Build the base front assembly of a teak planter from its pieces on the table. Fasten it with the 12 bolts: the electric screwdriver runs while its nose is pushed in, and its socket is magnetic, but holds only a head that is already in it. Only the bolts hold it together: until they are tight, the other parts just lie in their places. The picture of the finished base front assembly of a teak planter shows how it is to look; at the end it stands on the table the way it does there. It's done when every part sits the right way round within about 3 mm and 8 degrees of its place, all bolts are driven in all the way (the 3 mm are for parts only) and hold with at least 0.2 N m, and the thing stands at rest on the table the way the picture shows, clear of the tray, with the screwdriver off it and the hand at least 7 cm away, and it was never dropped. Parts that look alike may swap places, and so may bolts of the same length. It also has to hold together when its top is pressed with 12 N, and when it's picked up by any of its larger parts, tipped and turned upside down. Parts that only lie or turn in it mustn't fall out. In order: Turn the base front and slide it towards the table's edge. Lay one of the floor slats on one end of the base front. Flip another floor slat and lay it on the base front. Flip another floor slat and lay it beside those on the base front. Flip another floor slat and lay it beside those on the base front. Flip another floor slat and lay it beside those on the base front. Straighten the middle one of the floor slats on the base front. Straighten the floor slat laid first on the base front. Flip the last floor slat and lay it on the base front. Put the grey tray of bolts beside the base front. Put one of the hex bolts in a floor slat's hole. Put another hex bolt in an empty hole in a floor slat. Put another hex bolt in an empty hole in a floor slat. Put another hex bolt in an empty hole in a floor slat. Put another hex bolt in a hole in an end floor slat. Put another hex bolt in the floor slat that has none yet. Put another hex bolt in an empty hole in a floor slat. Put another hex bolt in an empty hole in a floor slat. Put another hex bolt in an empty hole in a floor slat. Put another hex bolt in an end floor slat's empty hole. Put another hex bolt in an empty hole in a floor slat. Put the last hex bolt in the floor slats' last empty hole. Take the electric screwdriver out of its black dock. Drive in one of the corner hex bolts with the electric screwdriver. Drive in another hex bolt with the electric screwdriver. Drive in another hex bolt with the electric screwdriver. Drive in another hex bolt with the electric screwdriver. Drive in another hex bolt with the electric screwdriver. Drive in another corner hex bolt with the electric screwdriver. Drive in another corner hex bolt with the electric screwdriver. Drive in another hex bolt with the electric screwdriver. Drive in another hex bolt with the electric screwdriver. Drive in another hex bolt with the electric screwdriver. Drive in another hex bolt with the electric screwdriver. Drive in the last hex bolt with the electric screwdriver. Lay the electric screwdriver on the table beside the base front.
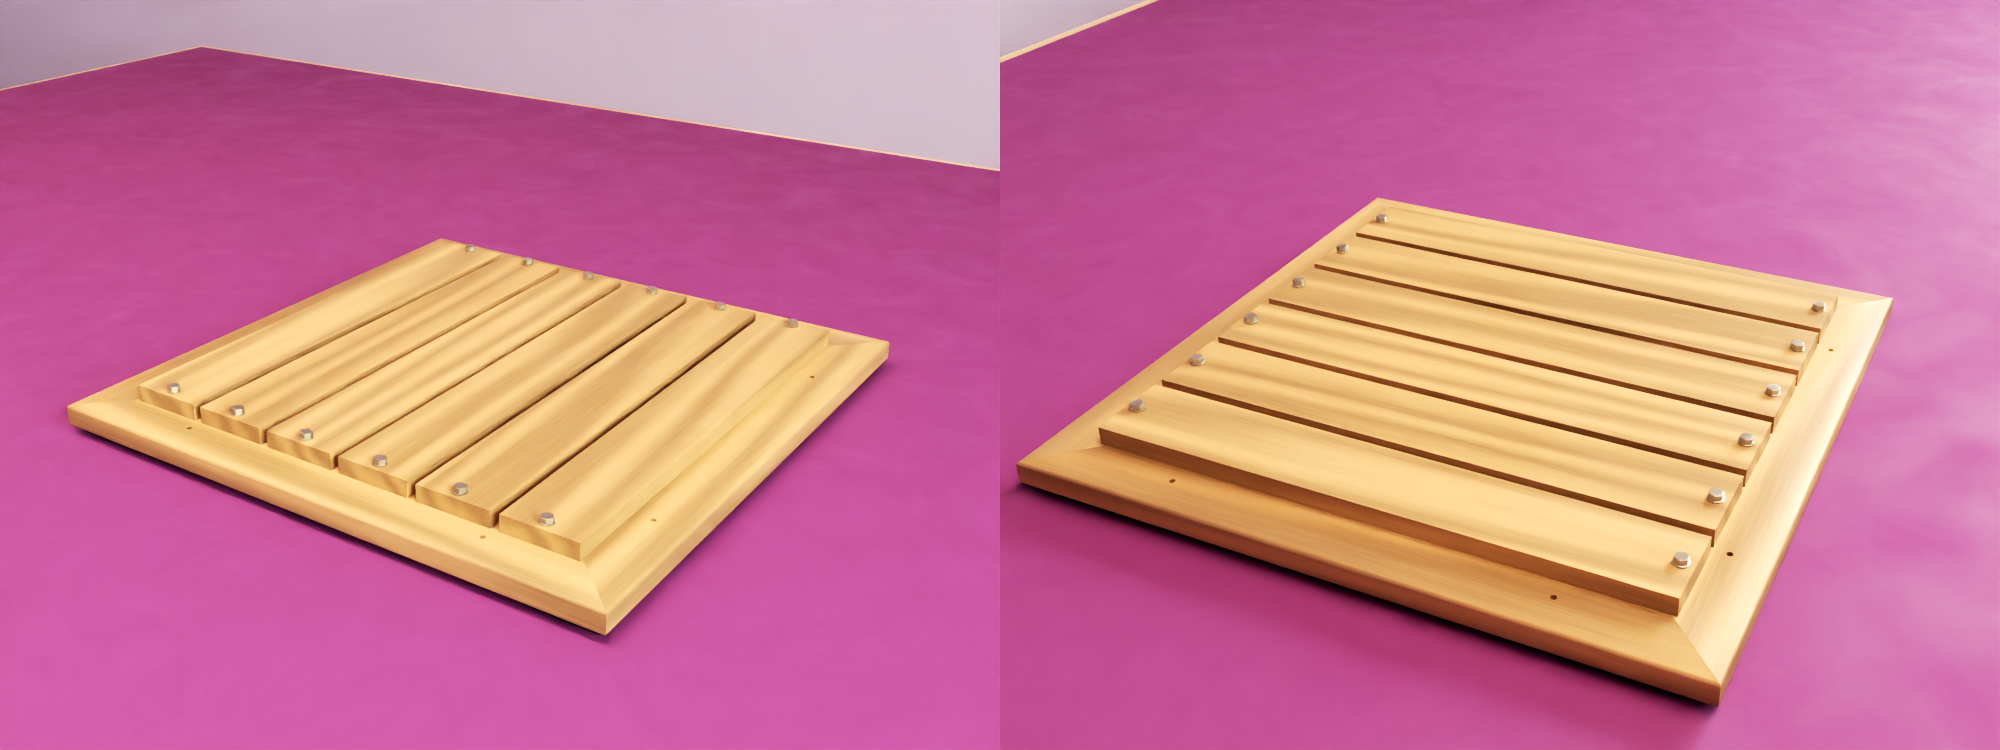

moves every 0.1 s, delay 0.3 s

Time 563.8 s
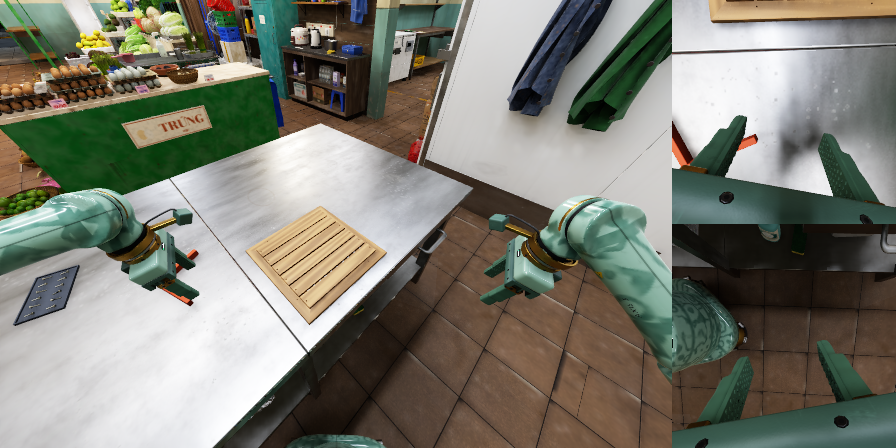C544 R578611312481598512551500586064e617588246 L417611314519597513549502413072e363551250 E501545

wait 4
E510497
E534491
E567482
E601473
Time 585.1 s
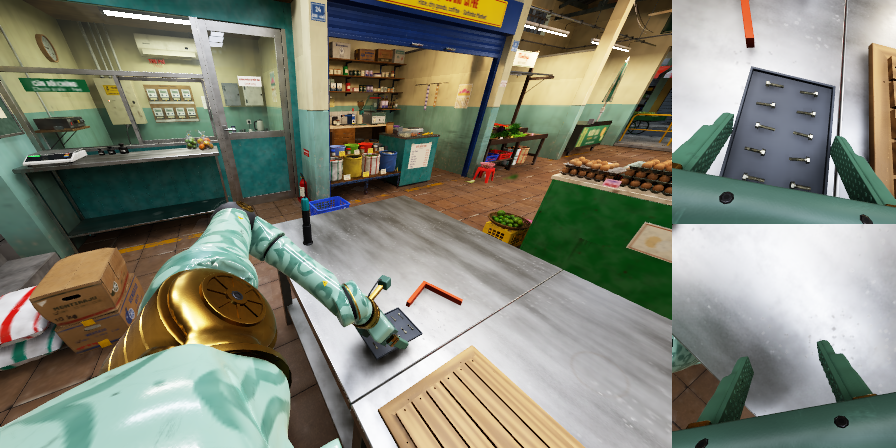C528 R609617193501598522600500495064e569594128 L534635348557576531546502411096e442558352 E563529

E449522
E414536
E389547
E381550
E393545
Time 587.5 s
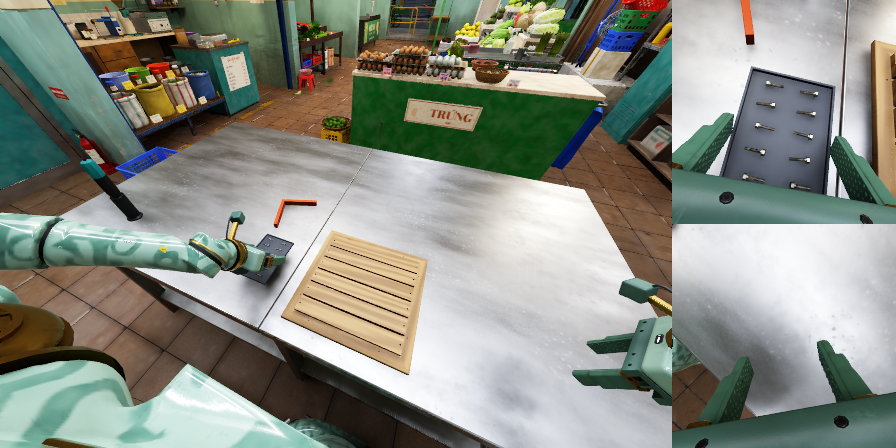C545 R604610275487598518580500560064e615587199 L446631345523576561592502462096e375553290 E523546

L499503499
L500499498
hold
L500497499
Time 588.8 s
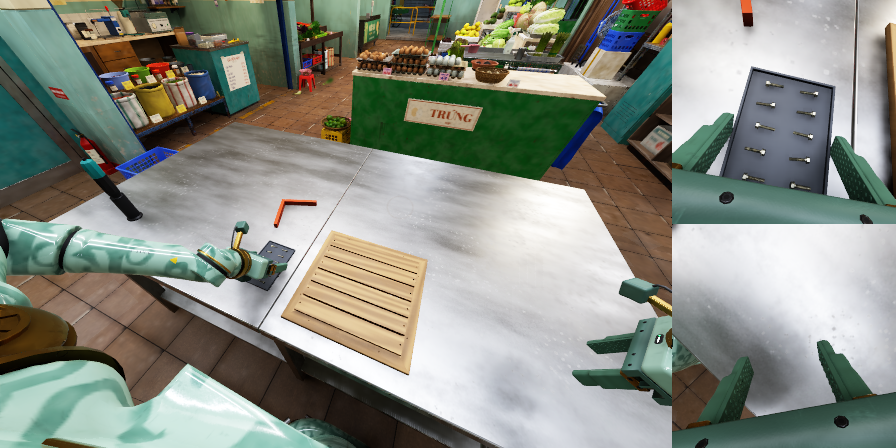C545 R604610275487598518580500560064e615587199 L446637345523576561592502462096e376556291 E523546

L499499498
L499499498
L499500499
hold
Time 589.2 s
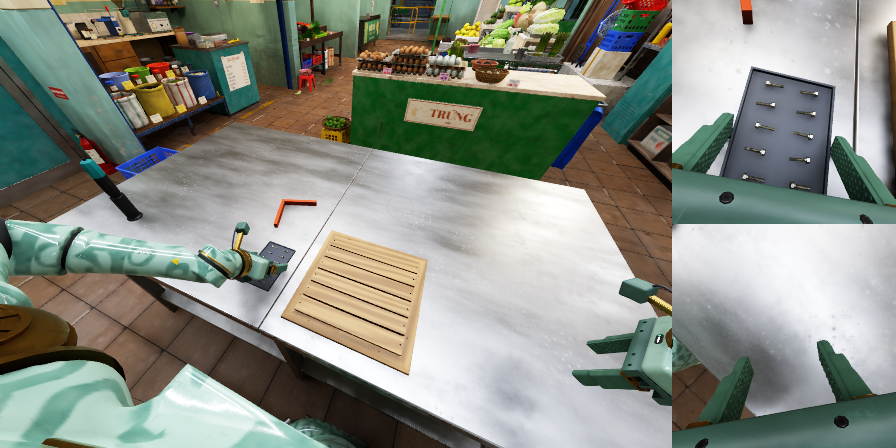C545 R604610275487598518580500560064e615587199 L446638345523576561592502462096e377557291 E523546

L500497499
hold
hold
hold
hold
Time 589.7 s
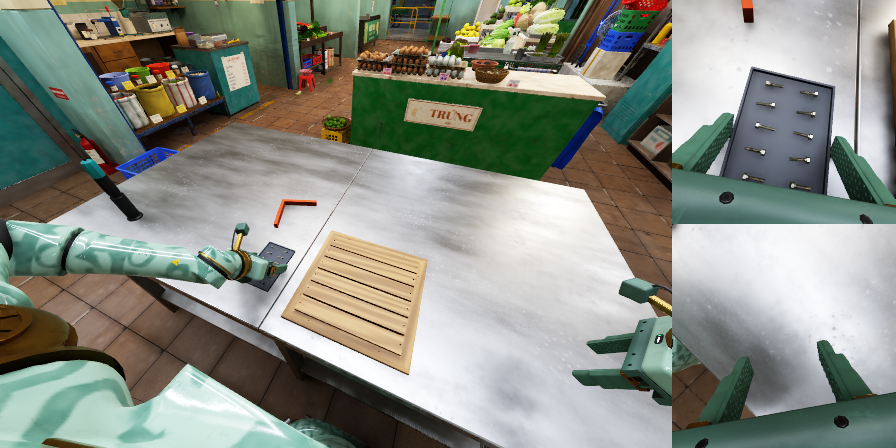C545 R604610275487598518580500560064e615587199 L446639345523576561593502462096e377557291 E523546

hold
hold
hold
hold
L500499500500500500514
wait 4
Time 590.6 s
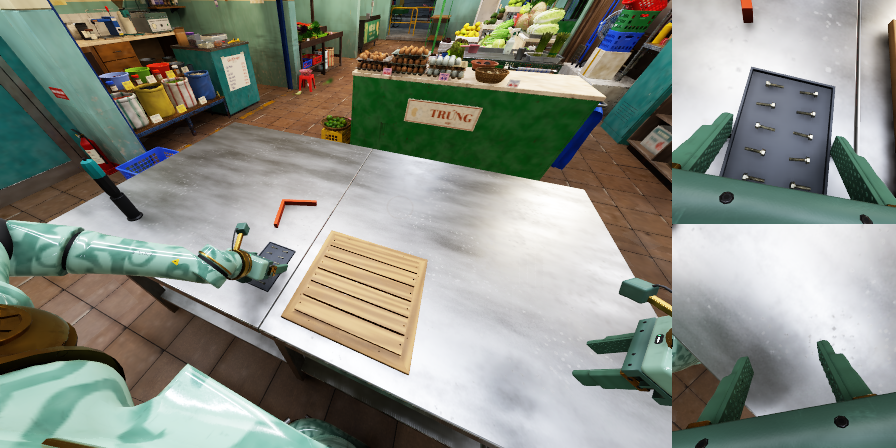C545 R604610275487598518580500560064e615587199 L446639345524576561592502462109e377557292 E523546

L500495499
L500488500
L501479501
L501472500
L501473500
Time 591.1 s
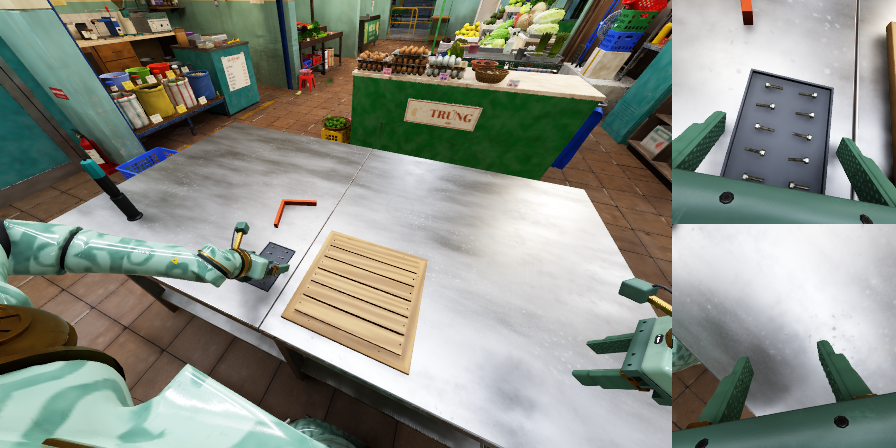C545 R604611275487598518580500560064e615587199 L446636345523576561592502462110e376556291 E523546

L501480499
L500489500
L500495500
hold
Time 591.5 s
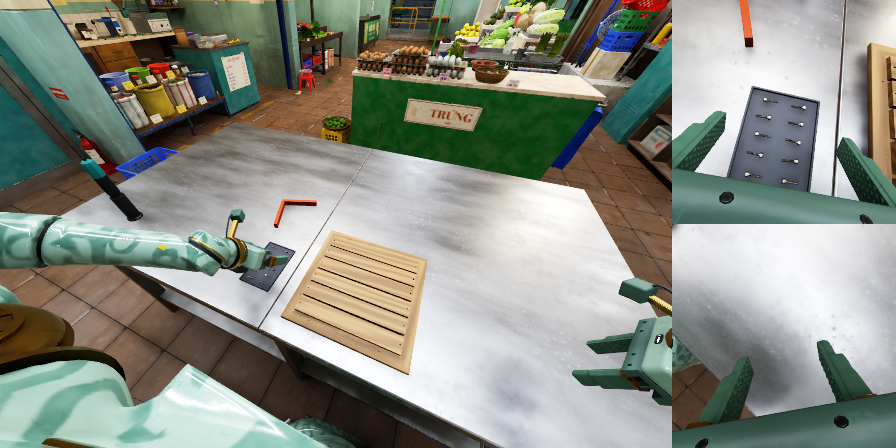C545 R604610275487598518580500560064e615587199 L447626345523576561592502462110e374551289 E523546

hold
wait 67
R499499500500500500540 L500500499500501502460
R497498502501499501540 L501501498500503507460
R493497505501497502535 L502502497500506514460
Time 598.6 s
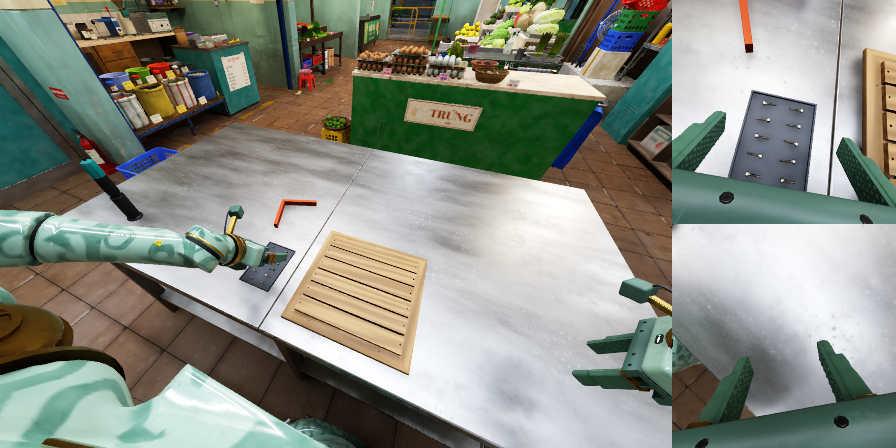C545 R604610275487598518580500560064e615587199 L447625345523576561592502462110e374550289 E523546

R488495509502495503500 L503502497500509522460
R483493512502494504500 L504503497498512528460
R479493514503493505500 L506502496497514532476
R477492516504492506500e494507518 L507501495495515534500
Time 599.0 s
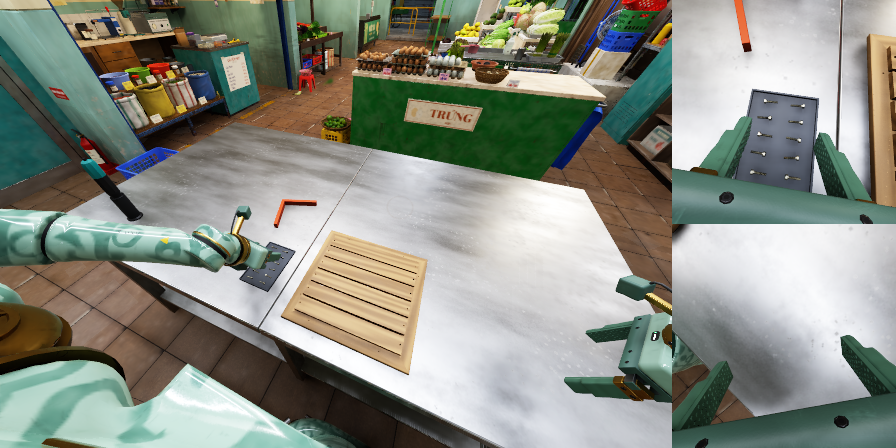C545 R601609277484597519577501563109e615587202 L447626344513579559587519455034e377554293 E523546

R475491517504491507500 L507501494492515534500e538517532
R473490518504491507500 L506501494490515534500
R473490518505491506500 L506500495489515531500
R473489516505491506500e490508520 L506500495487514530500
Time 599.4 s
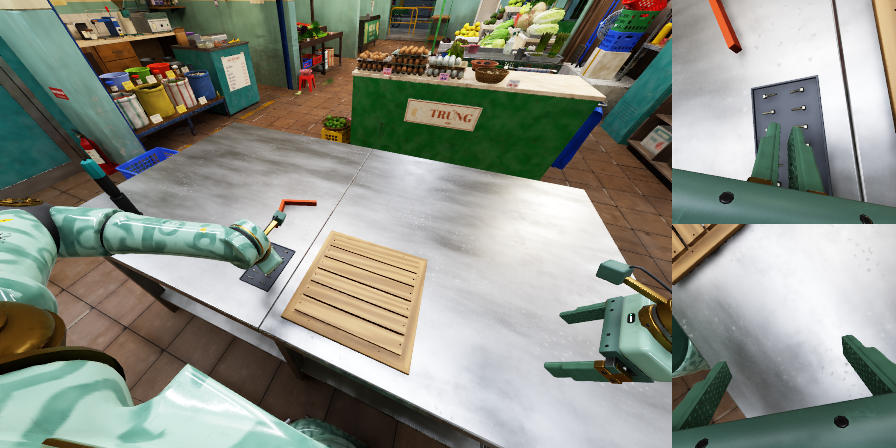C545 R591606284473594521569504572109e613589209 L451627343487584552558549435010e389562304 E523546

R476490515505492506500 L506500494485514530500
R477490516505493506500 L506500494482514530500
R476490517505492506500 L507500494479513529500e548491523
R476489517506492506500 L507500493477512527500e552480523
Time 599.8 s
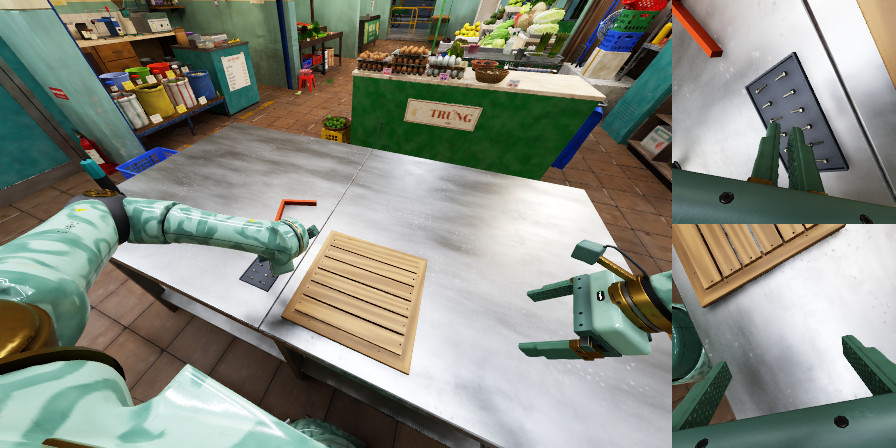C545 R580602291463590523559504581109e610591218 L454627340460581542518552417010e406565315 E523546

R477490516506492506500 L507499493476512526500e554475520
R478491515506493505500 L506500494478510523500e550481513
R481493512505494504500 L505504496483507517500
R485494509504496503500 L504508497489504511500e527501501
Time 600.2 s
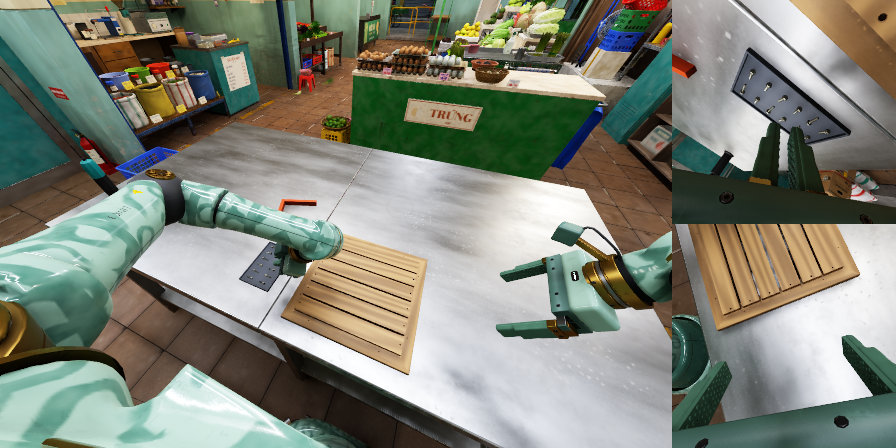C545 R570598298452584524549503587109e605593226 L457628337436572527485522404010e426559324 E523546

R490495506502497503500 L502510498494502505500
R494497503 L501507499
L500504499500500500500e503500500
hold
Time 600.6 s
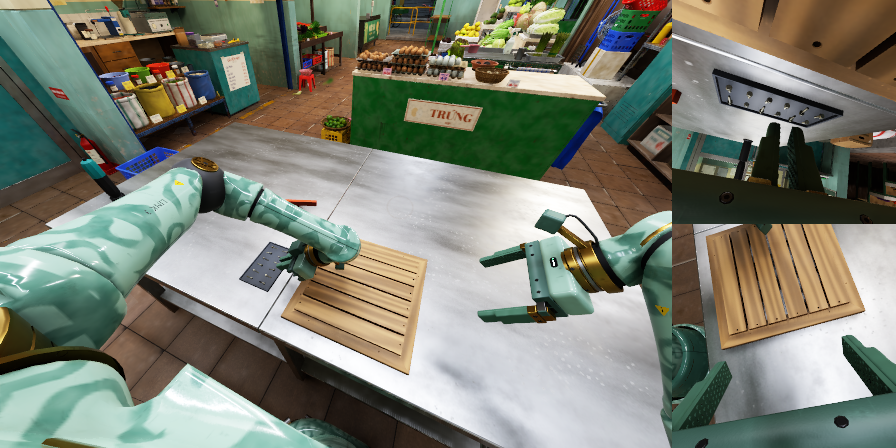C545 R563595303446580525542500591109e600595231 L459632336425563519475501403010e439558325 E523546

hold
hold
hold
hold
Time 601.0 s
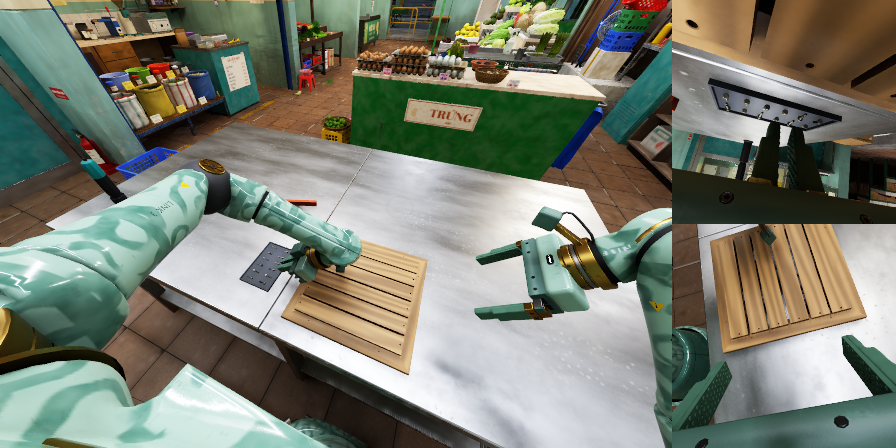C545 R563595303446580525542501591109e600595232 L459633336425563519475500403010e440558325 E523546

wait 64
L497502500
L493505501
L488509502500501500500
L484512502
L484512502500501500500
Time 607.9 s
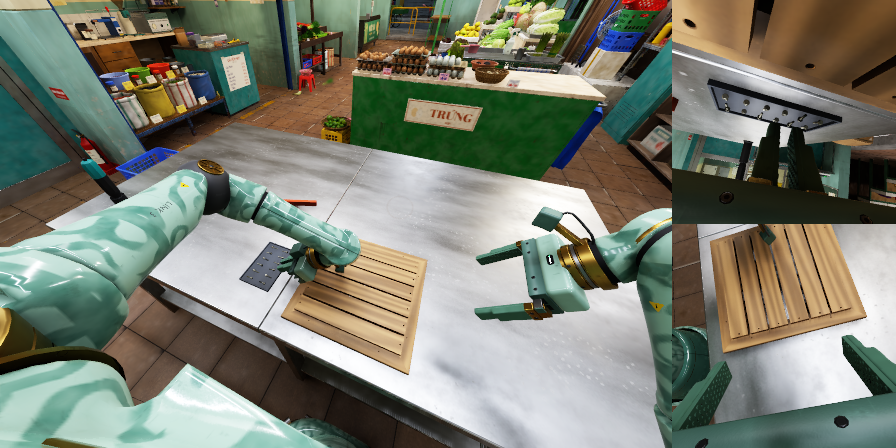C545 R563595303446580525542501591109e600595232 L457634336425563519475500403010e438559325 E523546

L487509503
L492506502
L495503500
L497501499
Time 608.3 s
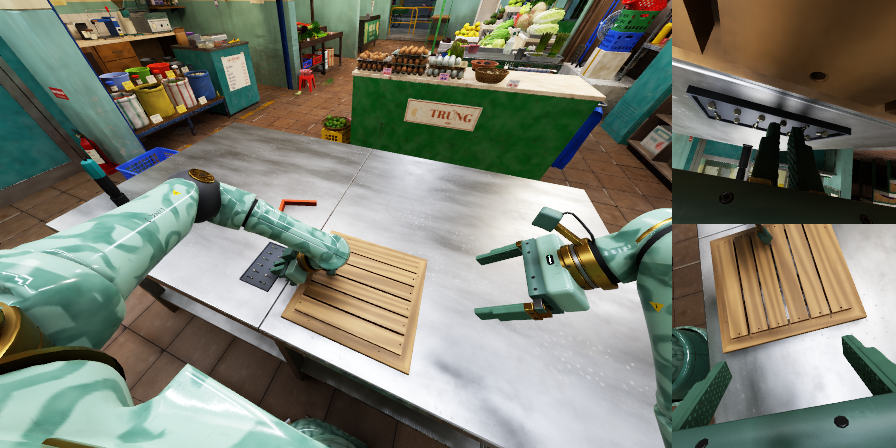C545 R563595303446580525542501591109e600595232 L451639338425563520474500403010e433563324 E523546

hold
hold
L500501500500500499490
hold
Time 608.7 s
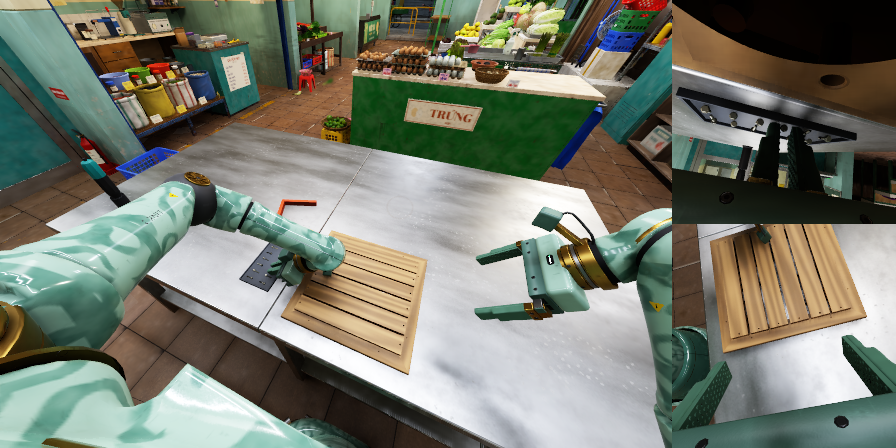C545 R563595303446580525542501591109e600595232 L450639338425563520474500403010e432563323 E523546

hold
L500501500500500500500
hold
hold
hold
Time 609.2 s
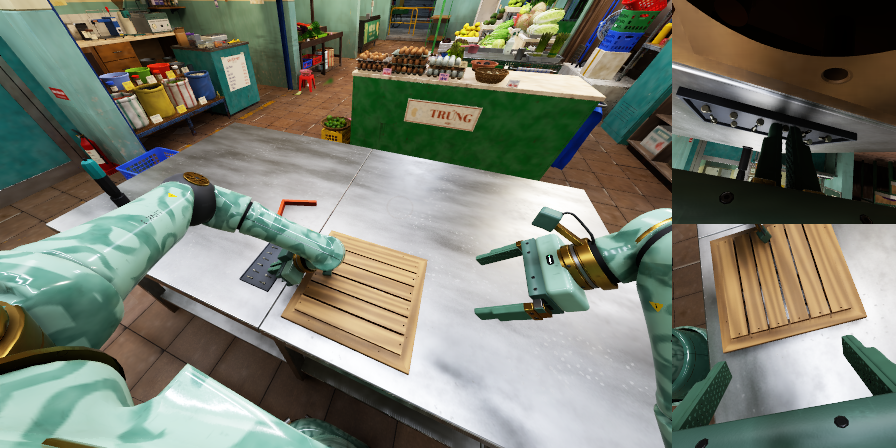C545 R563595303446580525542501591109e600595232 L450639338425563520474500403006e431564323 E523546

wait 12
L500498499
L500494499
L501488499
L504483499499500499500
L513483495497500495500
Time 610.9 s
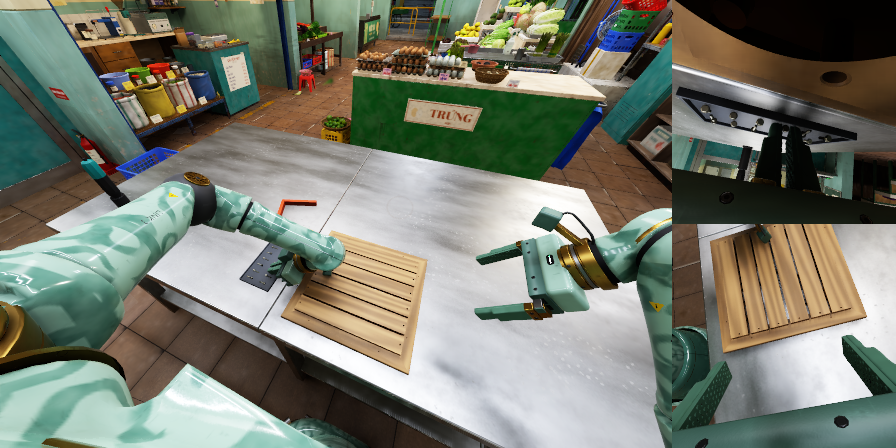C545 R563595303446580525542501591109e600595232 L450639338425563521474500403006e431563324 E523546

L525488487494499489500e496495501
L535494481491499484500
L543497479490499481500
L548498477489499479500
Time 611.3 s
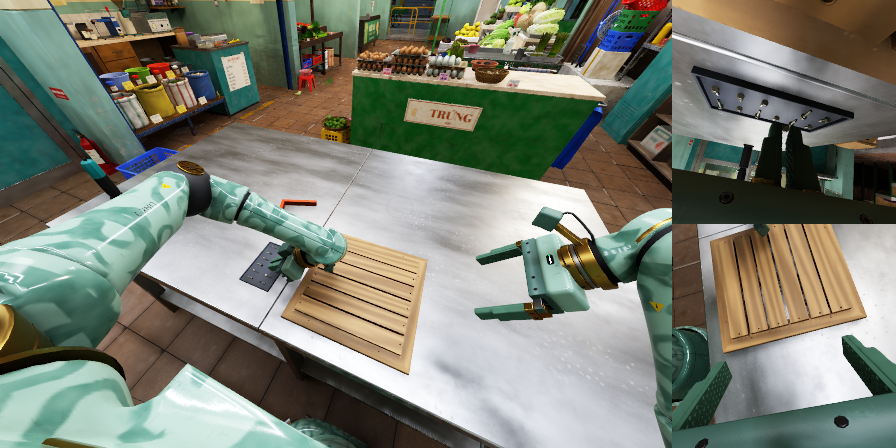C545 R563595303446580525542501591109e600595232 L454633336429568519474499403006e431558325 E523546

L551499476488499478500
L552499475488499477500
L553497476489499476500e502518495
L552496476489499476500
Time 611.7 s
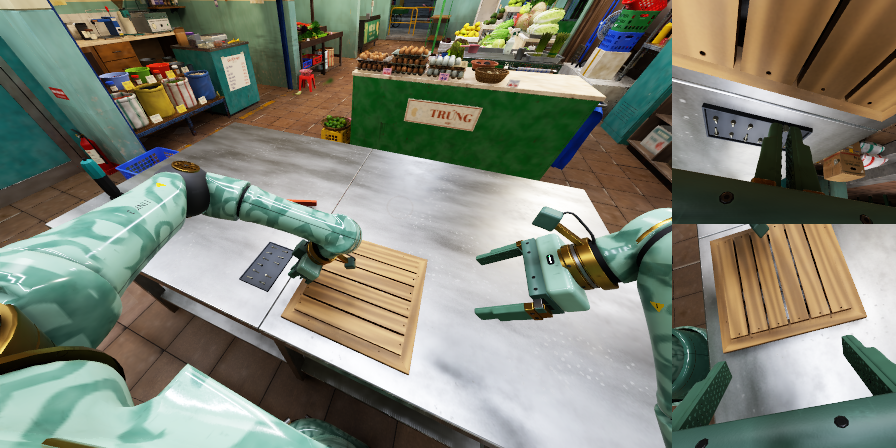C545 R563595303446580525542501591109e600595232 L473631327451587506474492404006e432561324 E523546

L549497475490499477500
L548497474491500477500
L550496472490500476500
L551495472490499476500e506528487
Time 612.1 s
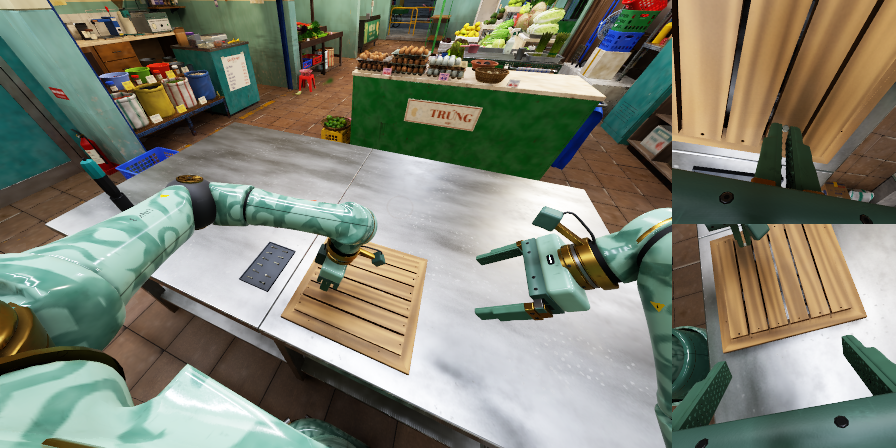C545 R563595303446580525542501591109e600595232 L495630317482598491472486405006e433568322 E523546

L549494475491499477500
L547494479492499477500
L546495481493499478500
L539500484494499481500
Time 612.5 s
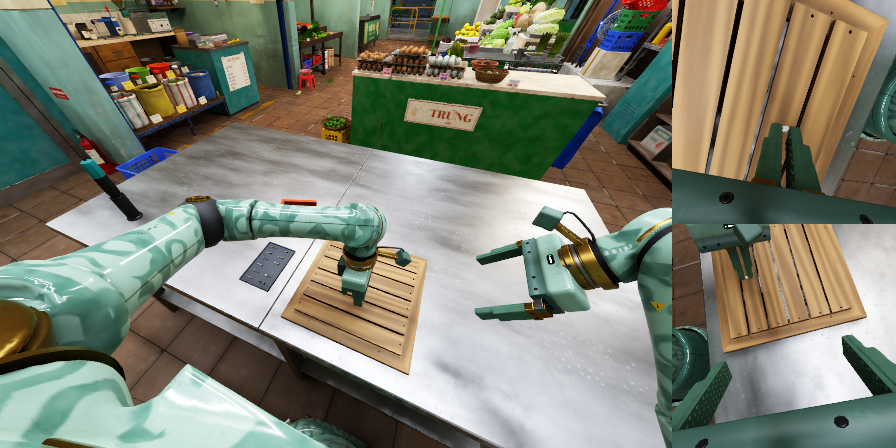C545 R563595303446580525542501591109e600595232 L516628306514597478467484407006e436578318 E523546

L526506489496500487500
L513510494498500493500
L504511497
L500508499
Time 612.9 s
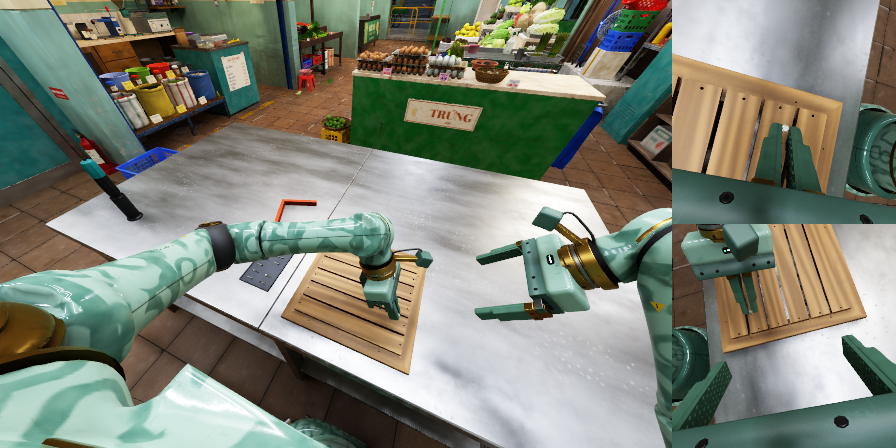C545 R563595303446580525542501591109e600595232 L533626299540586469463485408006e439587312 E523546

hold
hold
hold
L500500500
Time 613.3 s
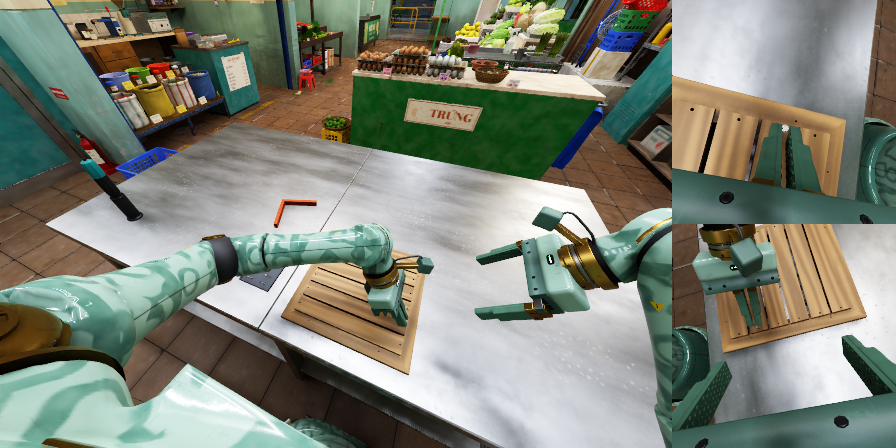C545 R563595303446580525542501591109e600595232 L535630298543584468462485409006e439589310 E523546

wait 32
L500499500501500499500
L500500500502500499500
L500501499504500498500
L500502498504499498500
L500502499504499498500
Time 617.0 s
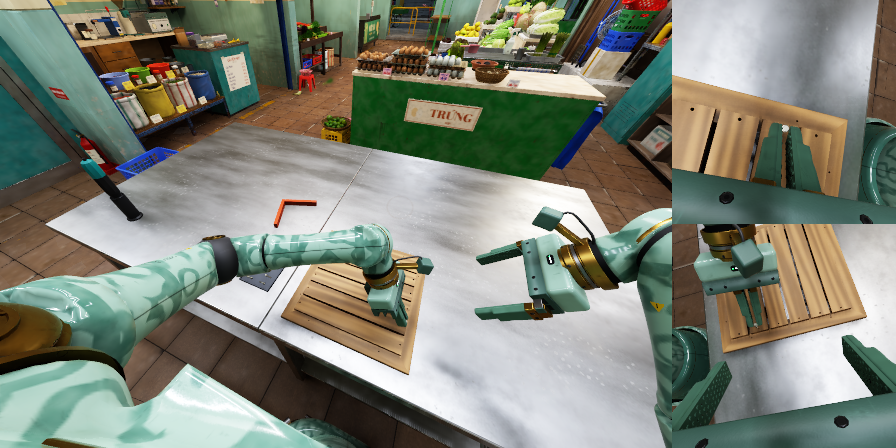C545 R563595303446580525542501591109e600595232 L535630299544584469462486408006e439590310 E523546

L500501500504500499500
L500501500
L500501500
L500502500
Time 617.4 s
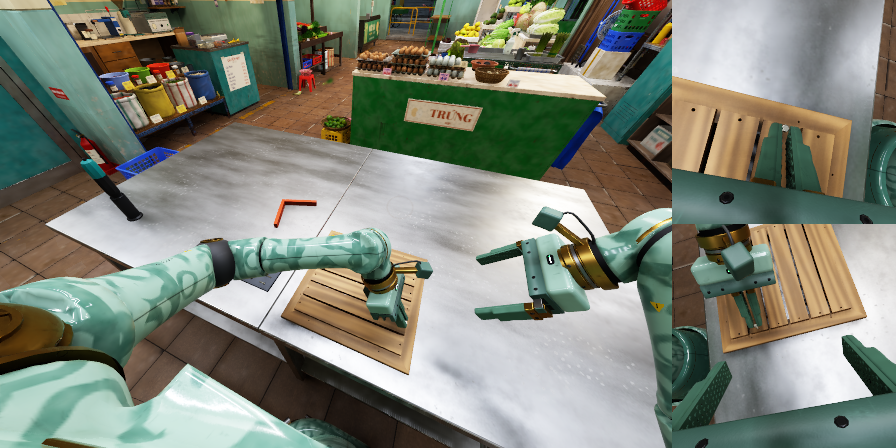C545 R563595303446580525542501591109e600595232 L536631298546585475463493408006e438591309 E523546

hold
L500501499
hold
L500501500
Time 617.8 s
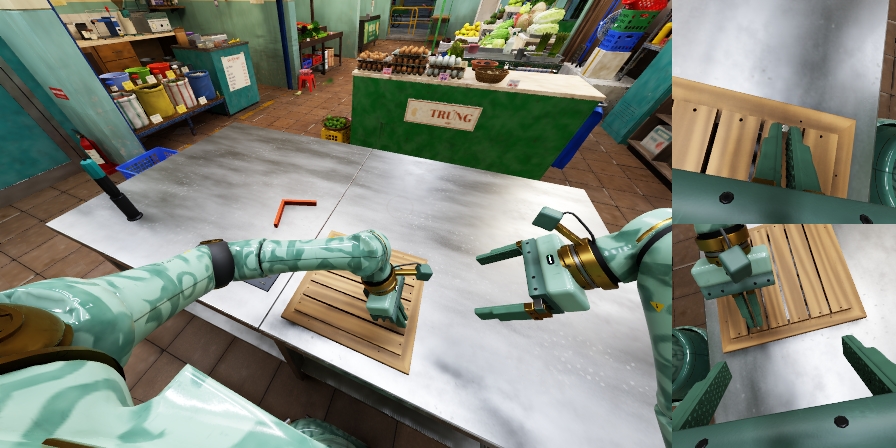C545 R563595303446580525542501591109e600595232 L536632298546585475462494408006e438591309 E523546

L499501500
L499502500
hold
L499501499
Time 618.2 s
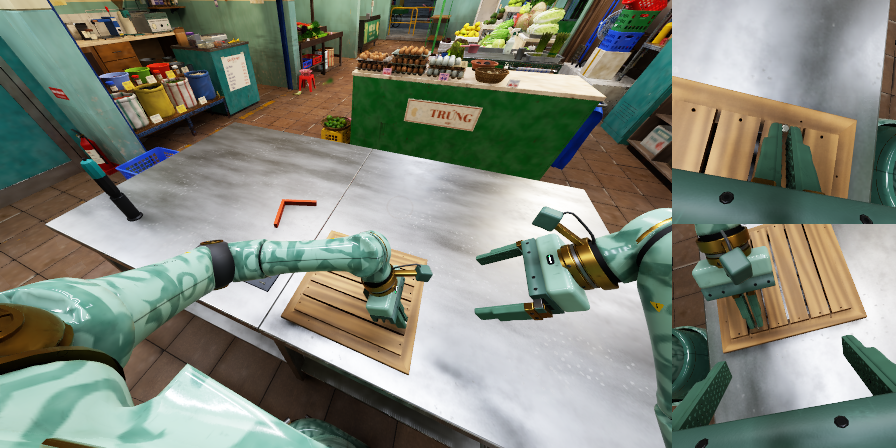C545 R563595303446580525542501591109e600595232 L536632298546585475462494408006e438591308 E523546

hold
hold
hold
hold
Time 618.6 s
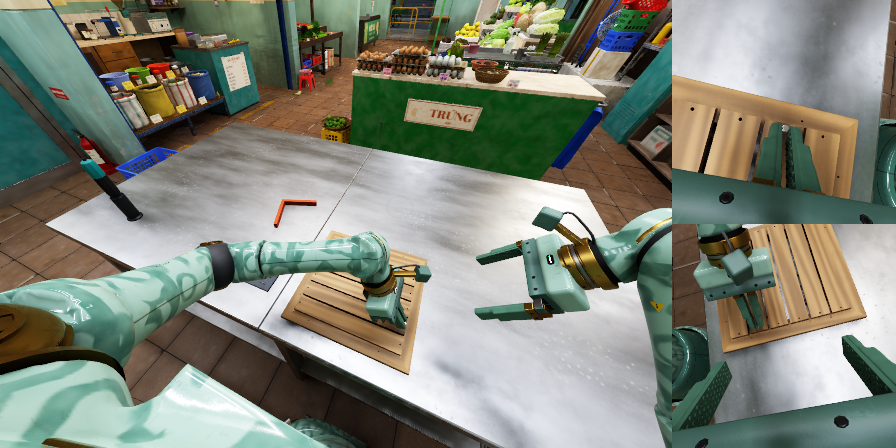C545 R563595303446580525542501591109e600595232 L535633298546585476462494408006e437592308 E523546

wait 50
L499500500500500500514
L499500500500500500504
L499498500
L500495500
L500492499
L499488500
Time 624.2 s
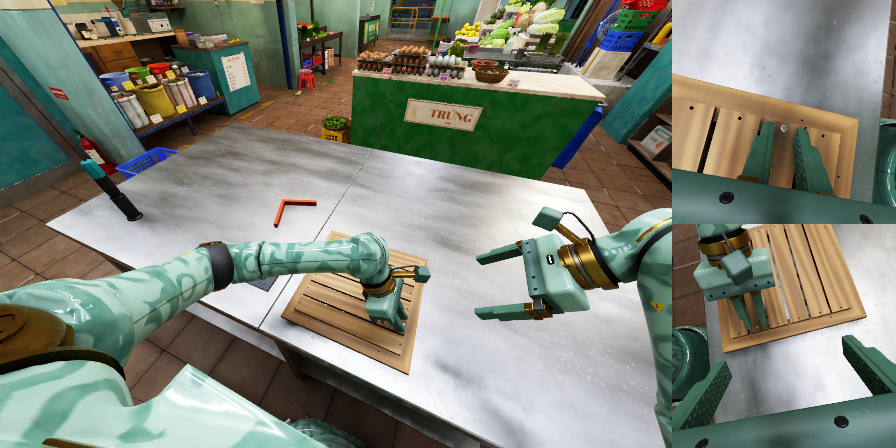C545 R563595303446580525542501591109e600595232 L535633298546585475462494408010e437592308 E523546

L495486502501500502500
L485487508504501507500
L474492514507501513500
L462498522510501519500
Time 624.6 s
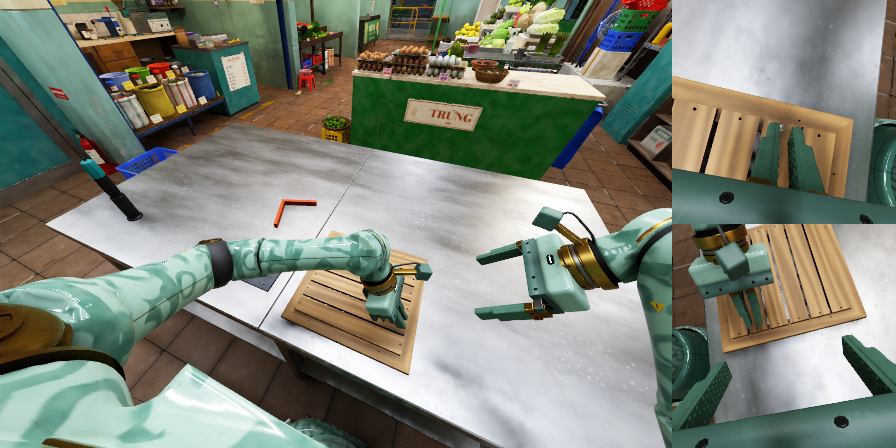C545 R563595303446580525542501591109e600595232 L535629299546585476463494407010e437589310 E523546

L453502527512502523500e496474516
L451504529513502525500
L451504529512502525500
L449503529513502525500
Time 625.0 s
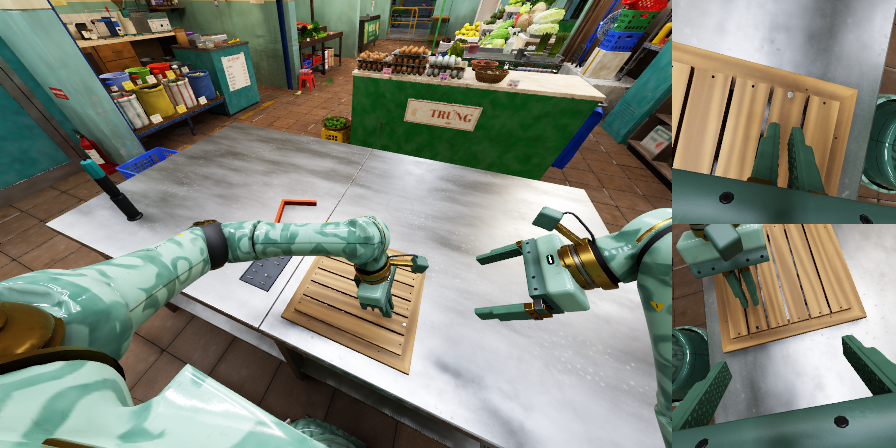C545 R563595303446580525542501591109e600595232 L522627306527595486462497407010e435579317 E523546

L448501528513502526500
L449500528512502526500
L450498528512502525500
L449498530513501525500e501482506
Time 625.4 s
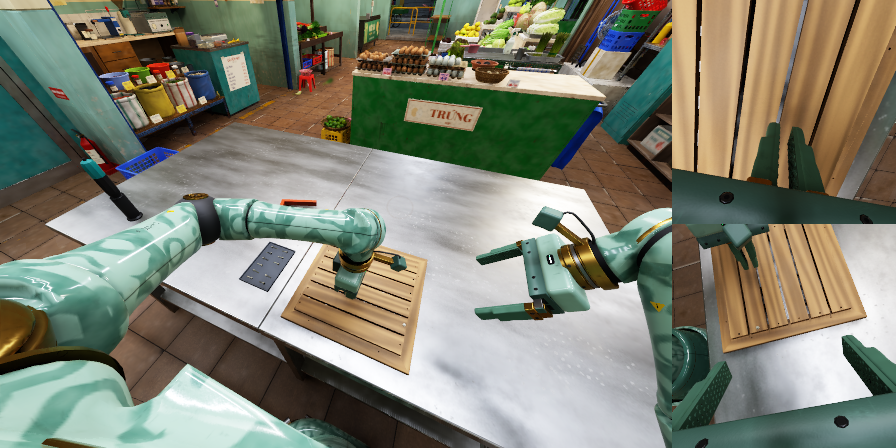C545 R563595303446580525542501591109e600595232 L501629317492600503460500408010e433569322 E523546

L449498530513501526500
L450499528513502527500
L455500524512502525500
L465504519510501520500
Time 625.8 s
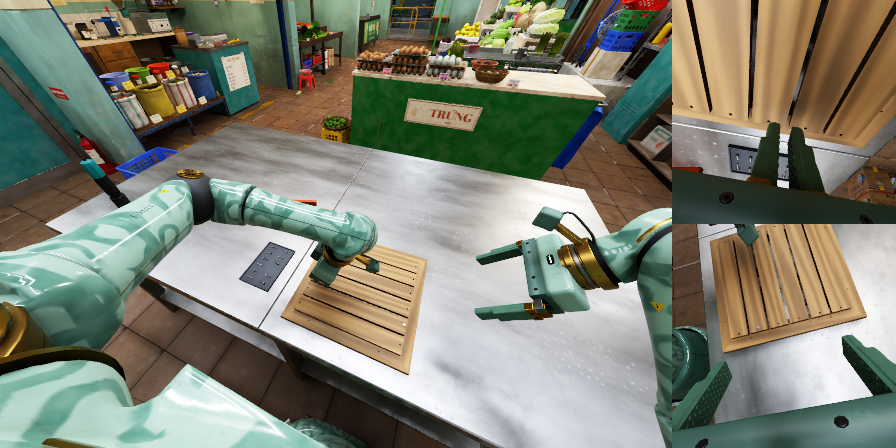C545 R563595303446580525542501591109e600595232 L482629328462591518458501409010e433562324 E523546

L477507513507501514500
L488509507e503510497
L495508503501500503500
hold
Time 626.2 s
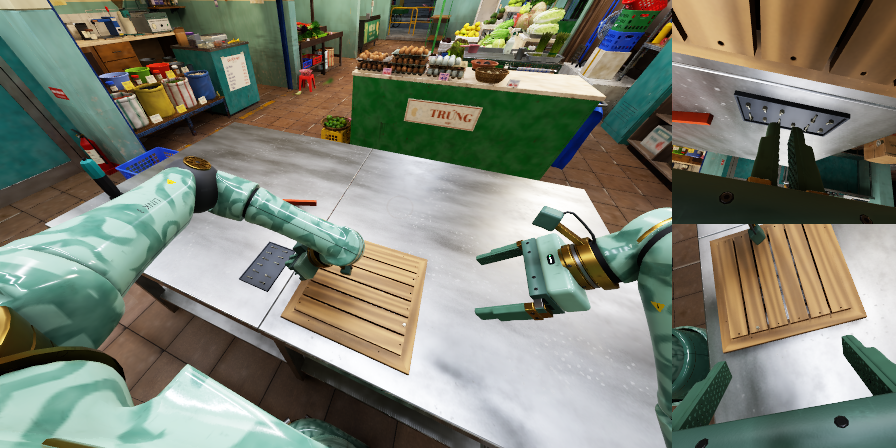C545 R563595303446580525542501591109e600595232 L463630339433567533456501410010e437558325 E523546

hold
hold
hold
hold
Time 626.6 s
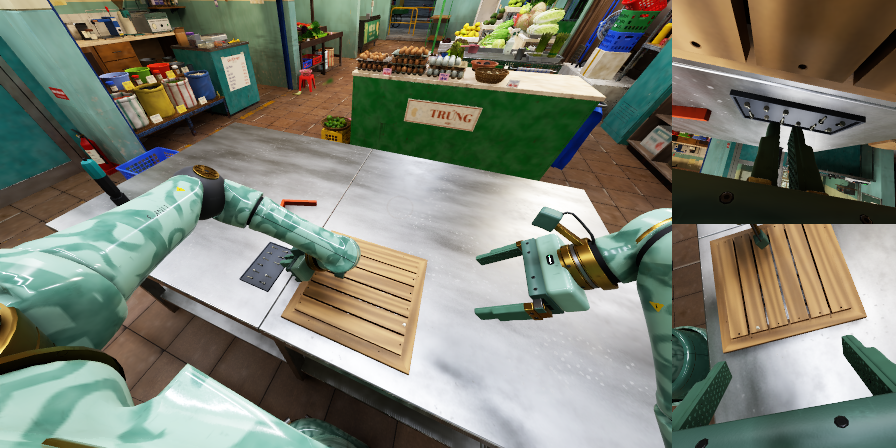C545 R563595303446580525542501591109e600595232 L460633340430563534456500410010e437561325 E523546

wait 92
L499500500
L496503501
L492506503
L488510506
L485512507
L486511506
